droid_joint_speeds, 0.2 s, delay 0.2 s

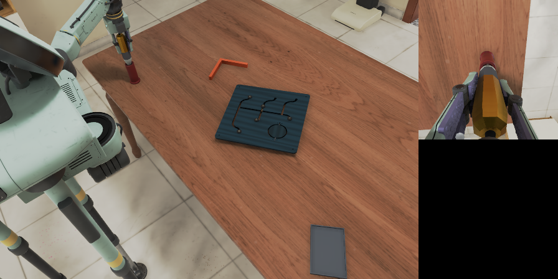R joints -91 103 86 61 -94 -99 123, 547 569 178, -3 8 -100, -100 6 3, 33. Torso joints 619. Base. Camera 178 -700 1014, 31 57 -76, 80 -58 -11

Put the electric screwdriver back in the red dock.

[0.01, 0.00, 0.00, -0.02, 0.00, 0.00, 0.01, 1.00, 0.000, 0.000, 0.000, 0.00]
